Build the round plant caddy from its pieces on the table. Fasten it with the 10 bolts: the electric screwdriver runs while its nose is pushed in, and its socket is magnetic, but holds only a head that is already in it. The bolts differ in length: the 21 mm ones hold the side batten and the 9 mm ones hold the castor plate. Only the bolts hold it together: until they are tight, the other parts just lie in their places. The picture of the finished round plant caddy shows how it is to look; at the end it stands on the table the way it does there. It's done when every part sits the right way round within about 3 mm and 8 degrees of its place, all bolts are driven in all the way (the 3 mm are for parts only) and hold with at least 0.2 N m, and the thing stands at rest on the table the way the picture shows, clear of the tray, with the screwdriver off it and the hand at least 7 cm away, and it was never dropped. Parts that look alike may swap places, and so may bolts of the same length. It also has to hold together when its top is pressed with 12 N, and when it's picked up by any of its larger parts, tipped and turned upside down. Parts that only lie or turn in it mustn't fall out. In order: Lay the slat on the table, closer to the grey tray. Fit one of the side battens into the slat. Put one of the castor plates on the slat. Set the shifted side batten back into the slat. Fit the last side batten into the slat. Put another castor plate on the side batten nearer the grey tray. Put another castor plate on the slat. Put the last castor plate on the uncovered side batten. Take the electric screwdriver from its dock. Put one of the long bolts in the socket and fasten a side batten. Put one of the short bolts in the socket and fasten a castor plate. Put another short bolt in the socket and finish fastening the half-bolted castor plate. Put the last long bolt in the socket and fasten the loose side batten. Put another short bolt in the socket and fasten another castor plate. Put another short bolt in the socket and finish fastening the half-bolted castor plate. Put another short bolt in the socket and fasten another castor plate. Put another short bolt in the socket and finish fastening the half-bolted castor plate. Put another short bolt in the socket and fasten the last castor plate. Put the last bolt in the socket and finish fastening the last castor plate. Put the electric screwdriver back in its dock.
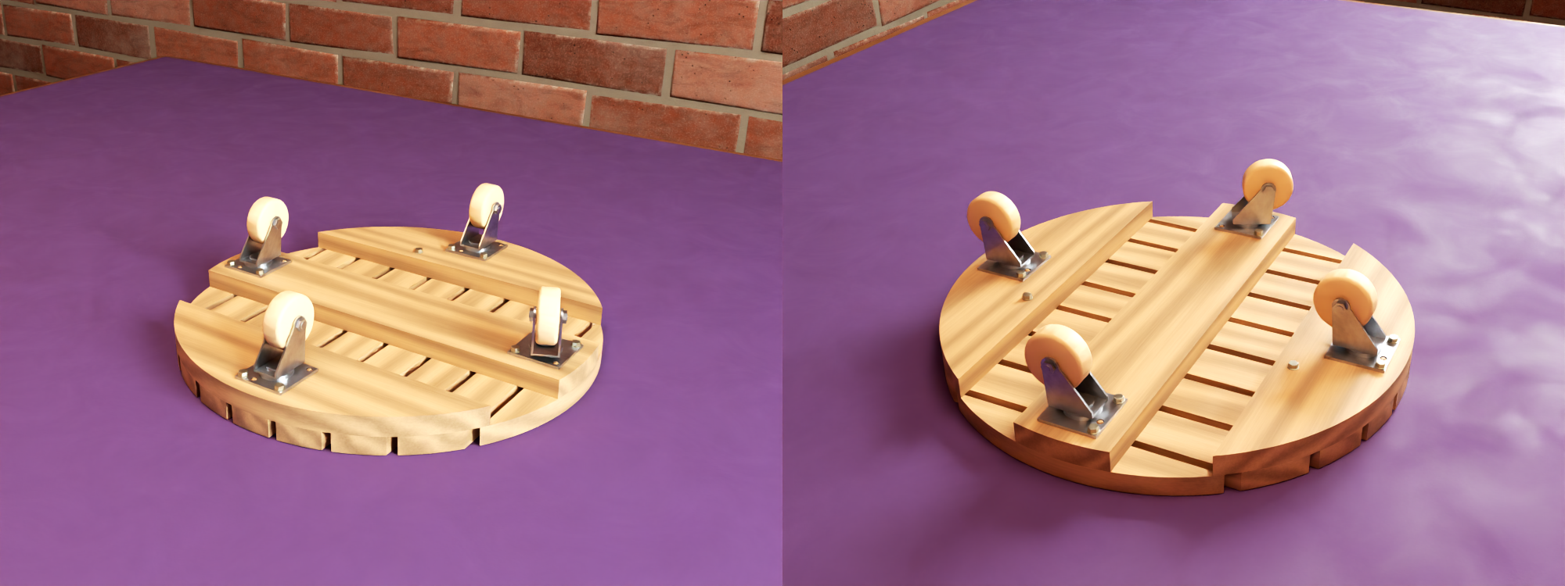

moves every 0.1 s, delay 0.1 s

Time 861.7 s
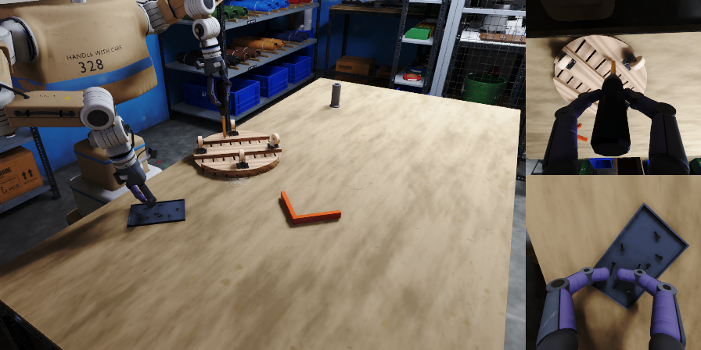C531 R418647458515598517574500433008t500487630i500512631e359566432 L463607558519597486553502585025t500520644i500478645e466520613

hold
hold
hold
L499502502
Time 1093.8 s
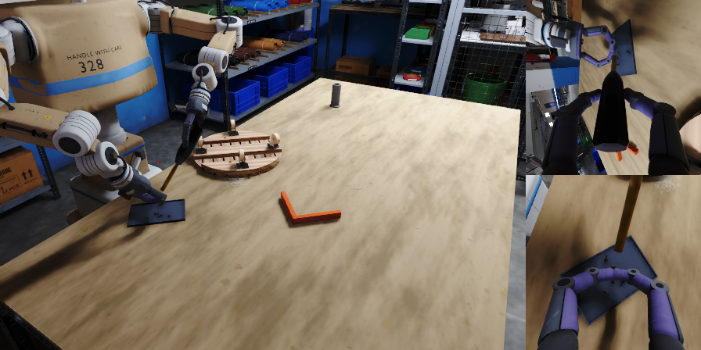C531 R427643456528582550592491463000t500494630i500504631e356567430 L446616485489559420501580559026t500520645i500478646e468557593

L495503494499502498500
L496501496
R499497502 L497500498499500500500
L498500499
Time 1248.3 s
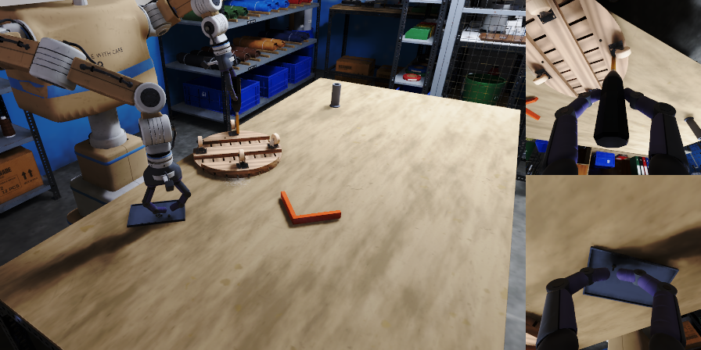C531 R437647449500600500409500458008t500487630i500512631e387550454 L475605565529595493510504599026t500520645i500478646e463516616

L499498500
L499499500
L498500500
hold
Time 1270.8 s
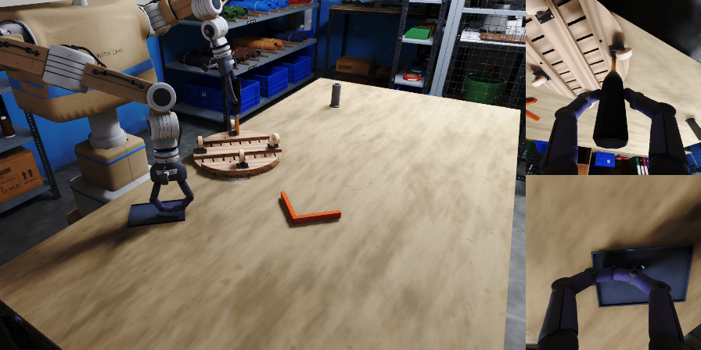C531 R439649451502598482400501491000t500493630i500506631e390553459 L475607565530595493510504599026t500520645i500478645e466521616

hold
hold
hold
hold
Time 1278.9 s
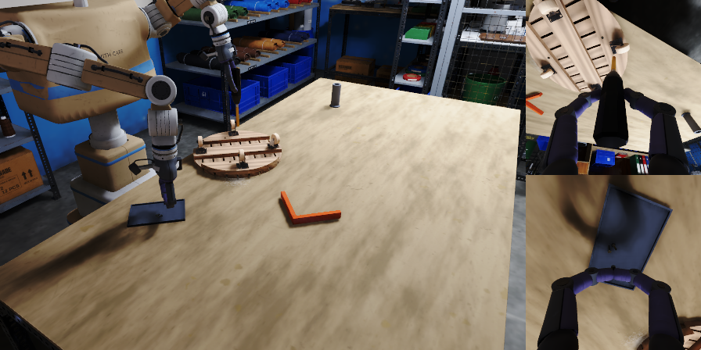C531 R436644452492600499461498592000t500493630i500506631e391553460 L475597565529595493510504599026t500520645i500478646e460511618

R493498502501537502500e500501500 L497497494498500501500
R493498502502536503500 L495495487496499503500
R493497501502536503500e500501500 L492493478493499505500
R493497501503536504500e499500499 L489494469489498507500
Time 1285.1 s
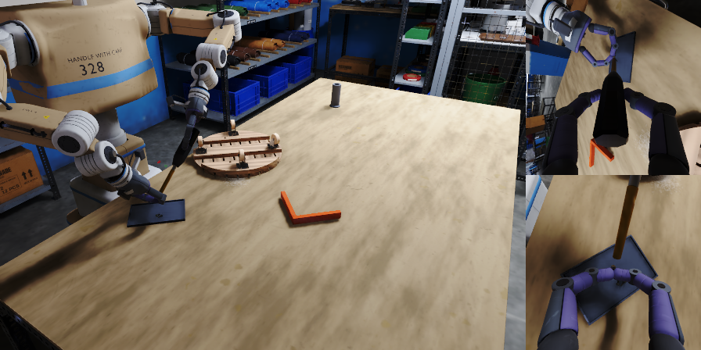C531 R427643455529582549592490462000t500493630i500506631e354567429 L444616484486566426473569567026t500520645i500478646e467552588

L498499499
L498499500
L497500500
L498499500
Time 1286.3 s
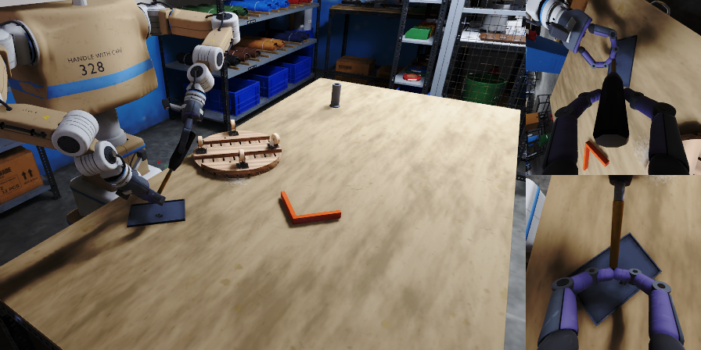C531 R426643456529582549588498452000t500493630i500506631e354568429 L442617482486568428467566568026t500520645i500478646e466553585

R500498503 L499499501495507492500
L499499502493509489500e501500502
L499499502494508491500
L499498501496505495500
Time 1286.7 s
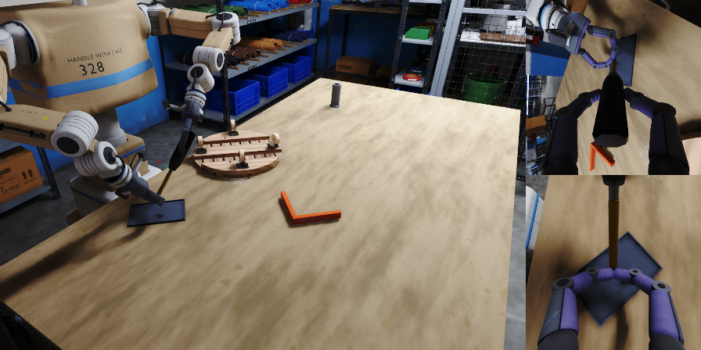C531 R426643456529582550586500449000t500493630i500506631e354568429 L442617482486565425477571566026t500520645i500478646e466553586

hold
hold
hold
hold
hold
hold
hold
hold
hold
hold
hold
hold
hold
Ri500472472
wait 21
R499499502t500513491i500477480
Rt500505497i500491494
Rt500499500i500501500
Rt500497500i500503500
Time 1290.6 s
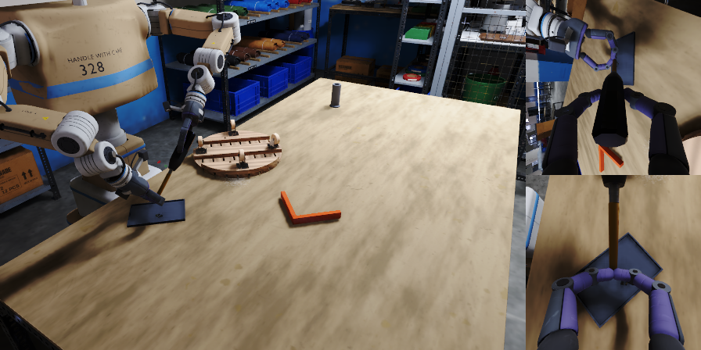C531 R426643456529582550586500449000t500493630i500506631e354568429 L442617482486563424483574565026t500520645i500478646e466553586

hold
hold
Rt500498500i500503500 L500498502
Rt500498500i500502500
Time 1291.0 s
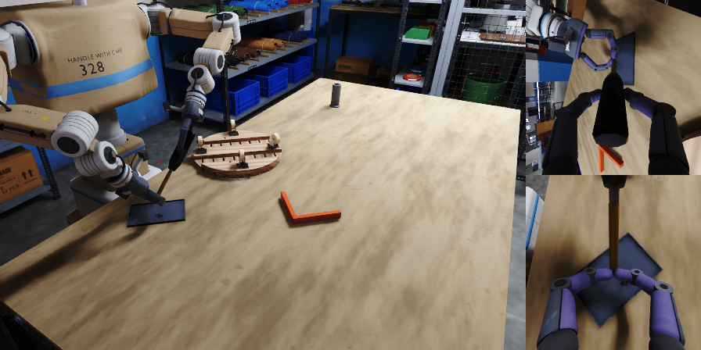C531 R426643456529582550586500449001t500490630i500509631e354568429 L442617482486563424483574565026t500520645i500478646e466553586

Rt500498500i500503500
R499497501
Rt500499500
R499496500
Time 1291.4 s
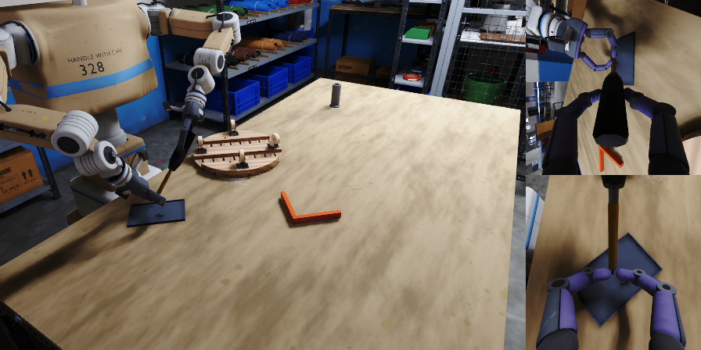C531 R426643456529582550586500449007t500488630i500512631e354568429 L442617482486563424483574565026t500520645i500478646e466553586

R498495499 L500497502
R498494499498497501500 L502496504
R498493499496494502500 L503493506
R499494499494489502500 L506489512
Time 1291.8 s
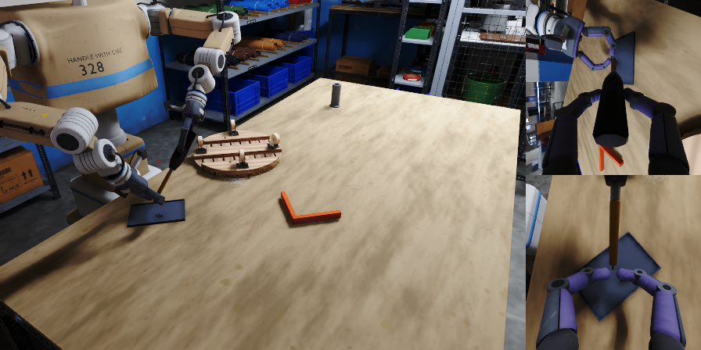C531 R426642455527583549588500452007t500488630i500512631e355567429 L443617483486563424483574565026t500520645i500478646e467553587

R499495499491484503500 L509485518501500499500
R500496501488477503500 L514481526502502498500
R501496502485472503500e543472525 L517478532504503496500e506475524
R502496501485470503500 L517477537506505494500
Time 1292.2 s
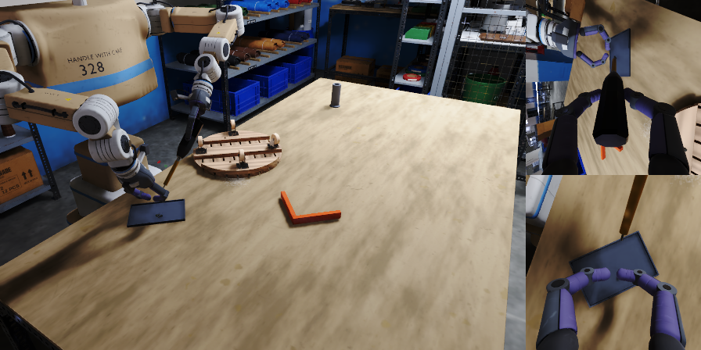C531 R425641453511590542598498479008t500488630i500512631e365560433 L448611491486565426486573567026t500520645i500478646e469548594

R502496500485468501500e536477529 L517476541508507492500
R501499501486467499500 L517478544511508489500e497465522
R500499500487466498500 L516479545513509488500
R499499500489466497500 L515480546513510487500
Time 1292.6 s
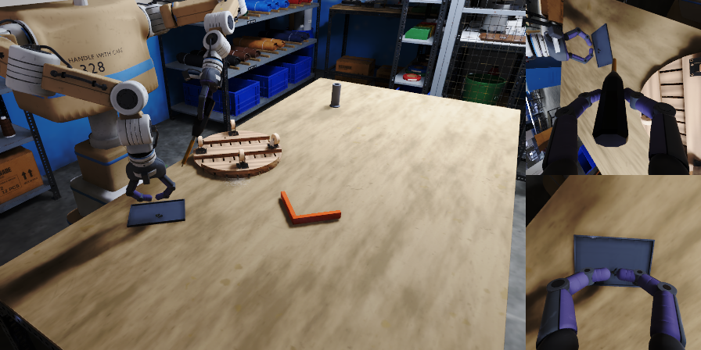C531 R426640452495597522596499529008t500488630i500512631e379550444 L455602510489576437503564577026t500520645i500478646e470534606

R499500500491466496500 L515483547514510486500
R499501500493465496500 L514486548515511486500e489469512
R499502499494465496500 L512489549515511486500
R499502499496464495500 L510493551515511486500
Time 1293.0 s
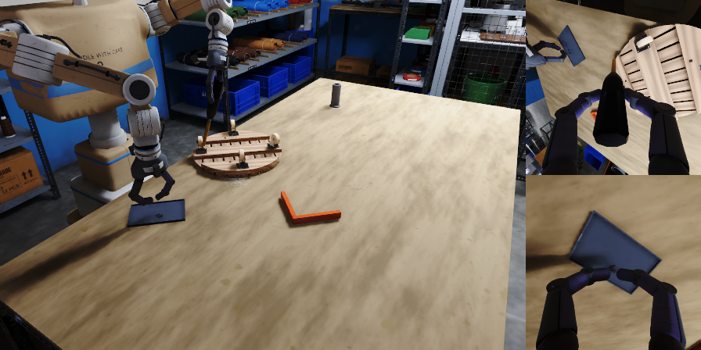C531 R427641450493600506568500574008t500488630i500512631e382546448 L462596531497589455527544585026t500520645i500478646e466521614

R499502500497465496500 L508498551515510486500
R499502499498465496500 L508502547514510486500e490485508
R499503498499464497500 L507504542513509487500
R499504498500465498500e500504499 L505506533511507491500
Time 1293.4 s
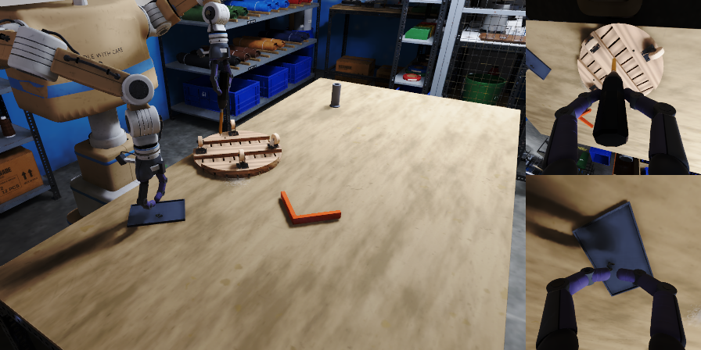C531 R428643450498600500520501598008t500488630i500512631e382543447 L466596552511596473547519586026t500520645i500478646e461513621

R499504498500464498500 L503508526508505493500
R499504498500465498500e500506499 L501508517505503495500
R500503498500467499500 L501506510503502497500i500546472
R499504498500471499500e502507501 L500505505
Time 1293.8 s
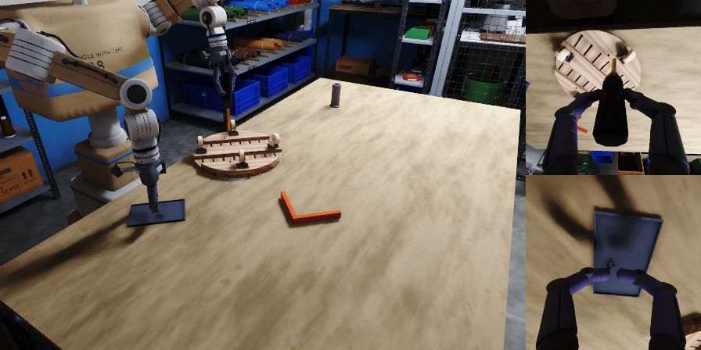C531 R429644449500600499467501594008t500488630i500512631e381544446 L468600562518596481554506584026t500520645i500478646e460511623

R499504499500477500500e500510499 L499504503e500506499
R499502499500484500500
R499501500500490500500
hold
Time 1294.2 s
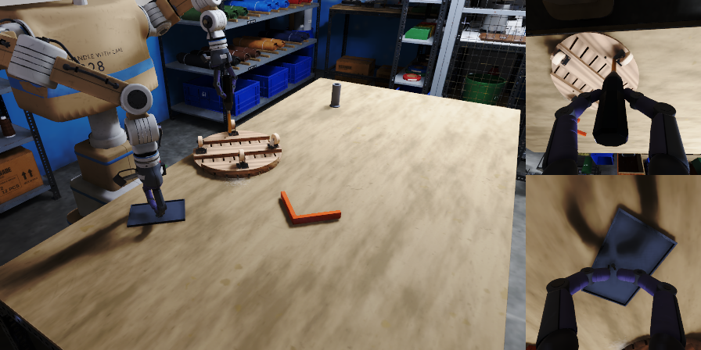C531 R429647449500600500439500580008t500488630i500512631e381546446 L468602563519597482554505584026t500520645i500478646e461513623

hold
hold
hold
hold
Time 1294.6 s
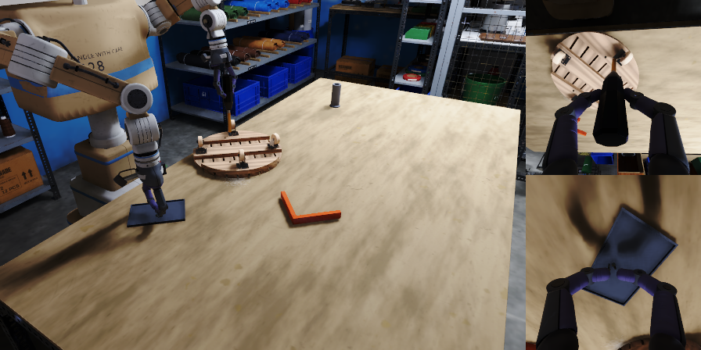C531 R430647449500600500438500578008t500488630i500512631e381546446 L468602563519597482554505584026t500520645i500478646e461512623

hold
hold
hold
hold
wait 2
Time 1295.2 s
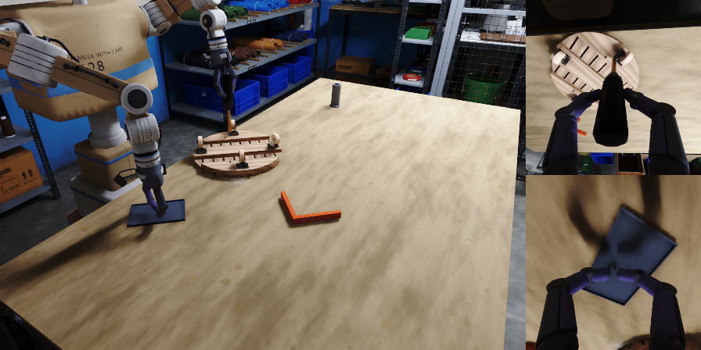C531 R430647449500600500438500578008t500488630i500512631e381546446 L468602563519597482554505584026t500520645i500478646e461512623

hold
hold
hold
hold
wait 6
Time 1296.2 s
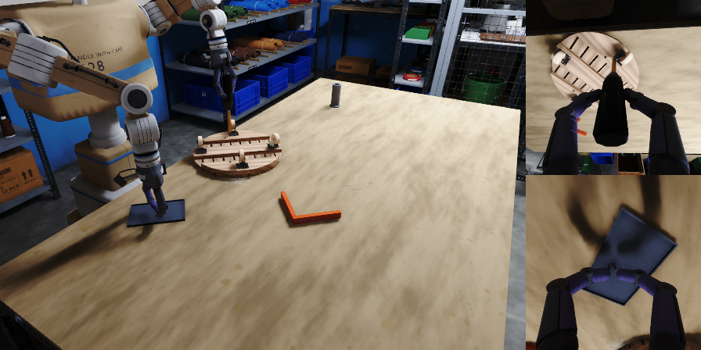C531 R430647449500600500438500578008t500488630i500512631e381546446 L468602563519597482554505584026t500520645i500478646e461512623

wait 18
L498498501
hold
L498498501
L498499500
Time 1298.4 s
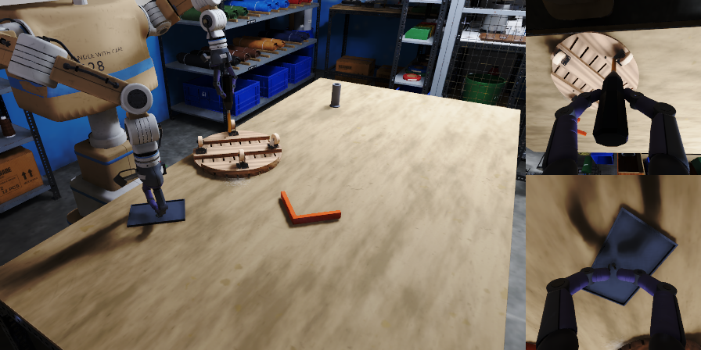C531 R430647449500600500438500578008t500488630i500512631e381546446 L468602564519597482554505584026t500520645i500478646e461512623

L498500500
L498500500
L498500500
L498501500
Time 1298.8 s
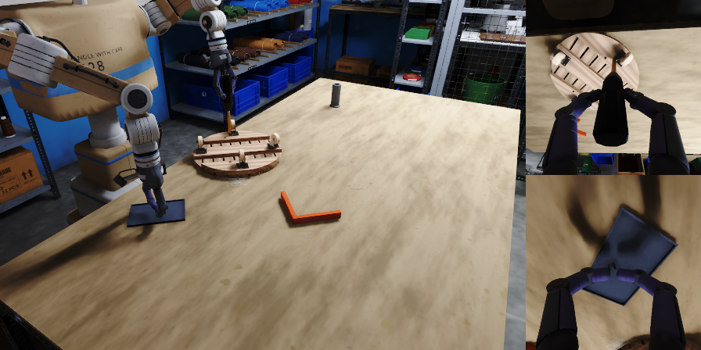C531 R430647449500600500438500578008t500488630i500512631e381546446 L468603564519597482554505584026t500520645i500478646e461513623

hold
L499500500
L499500500
hold
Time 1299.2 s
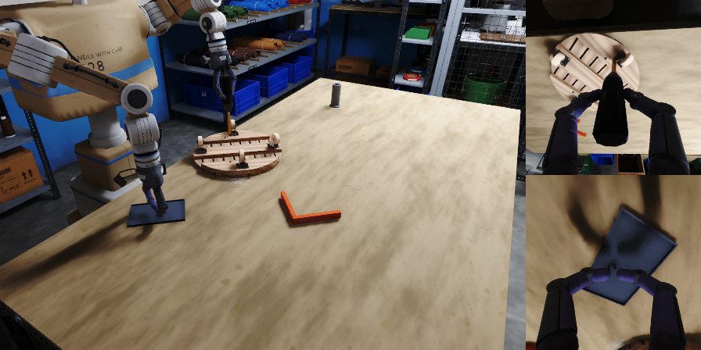C531 R430647449500600500438500578008t500488630i500512631e381546446 L468604563519597482554505584026t500520645i500478646e462513622

hold
hold
hold
hold
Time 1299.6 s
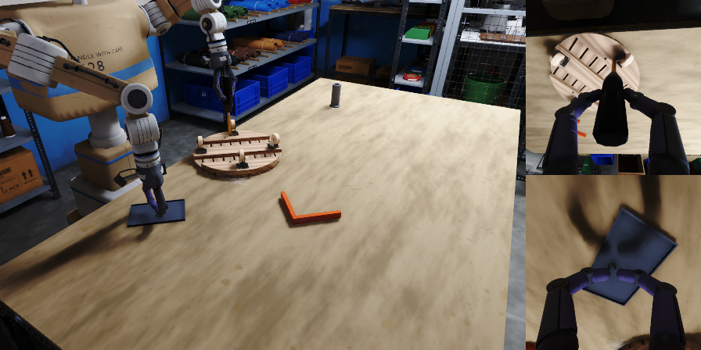C531 R430647449500600500438500578008t500488630i500512631e381546446 L468604563519597482554505584026t500520645i500478646e462514622

hold
hold
hold
hold
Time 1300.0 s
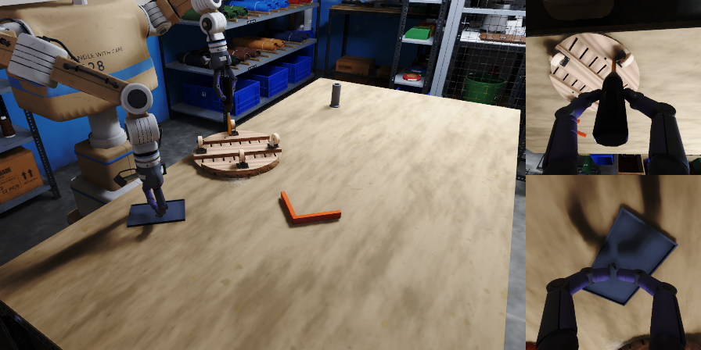C531 R430647449500600500438500578008t500488630i500512631e381546446 L468604563519597482554505584026t500520645i500478646e462514622

hold
hold
hold
hold
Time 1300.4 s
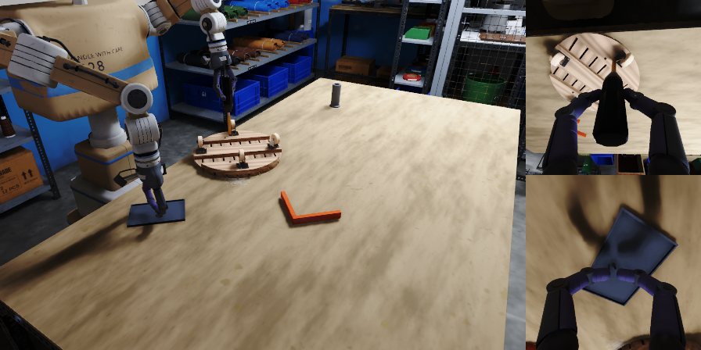C531 R430647449500600500438500578008t500488630i500512631e381546446 L468604563519597482554505584026t500520645i500478646e462514622

hold
hold
hold
hold
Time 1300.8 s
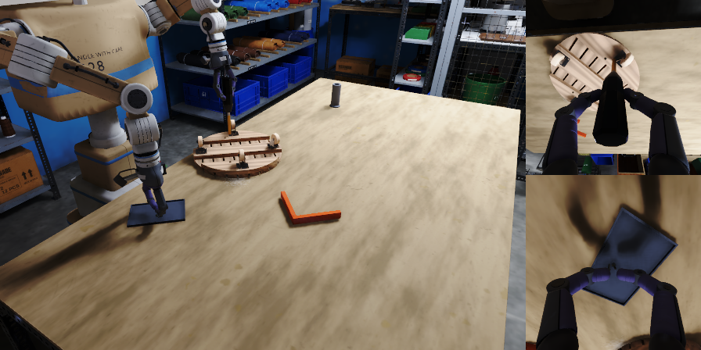C531 R430647449500600500438500578008t500488630i500512631e381546446 L468604563519597482554505584026t500520645i500478646e462514622

hold
hold
hold
hold
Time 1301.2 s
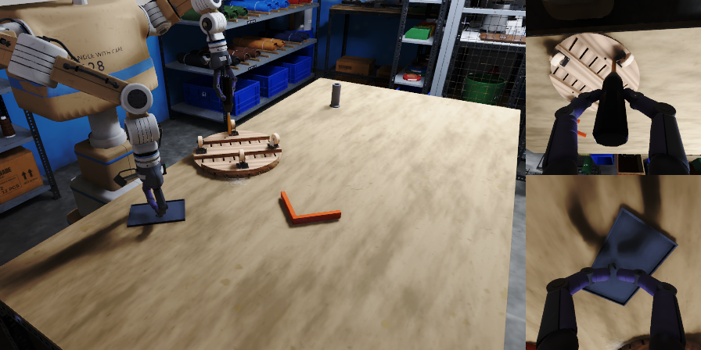C531 R430647449500600500438500578008t500488630i500512631e381546446 L468604563519597482554505584026t500520645i500478646e462514622

hold
hold
hold
hold
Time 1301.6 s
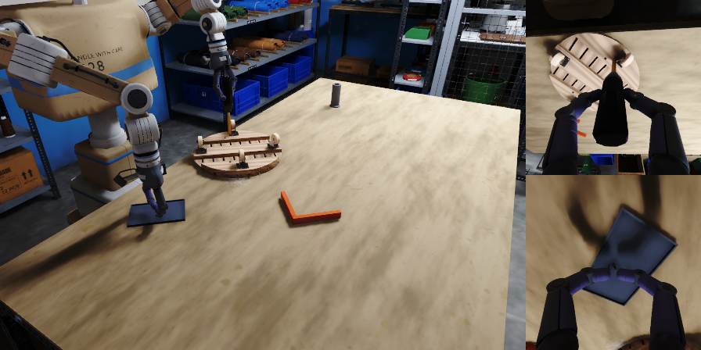C531 R430647449500600500438500578008t500488630i500512631e381546446 L468604563519597482554505584026t500520645i500478646e462514622

hold
hold
hold
hold
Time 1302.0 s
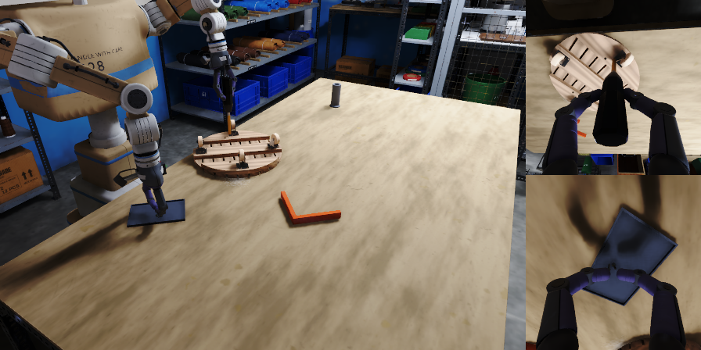C531 R430647449500600500438500578008t500488630i500512631e381546446 L468604563519597482554505584026t500520645i500478646e462514622

hold
hold
L499497501
hold
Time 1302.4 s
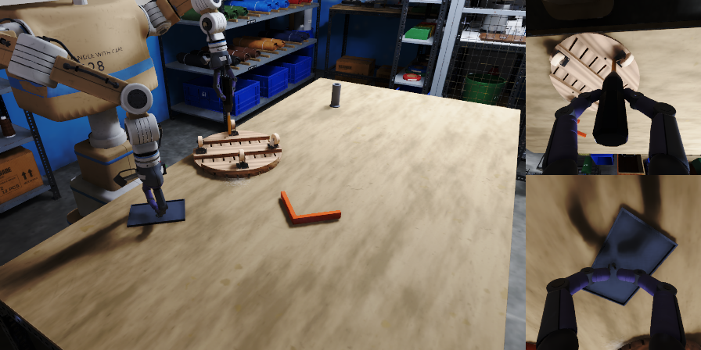C531 R430647449500600500438500578008t500488630i500512631e381546446 L468604563519597482554505584026t500520645i500478646e462514622

L499498501
L499499500
L499500500
hold
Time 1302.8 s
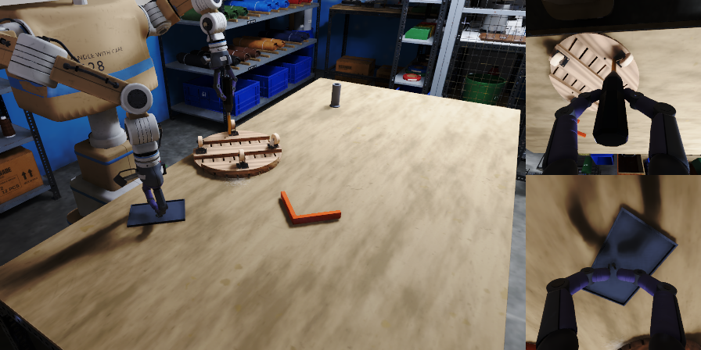C531 R430647449500600500438500578008t500488630i500512631e381546446 L468604564519597482554505584026t500520645i500478646e462514623

hold
hold
hold
hold
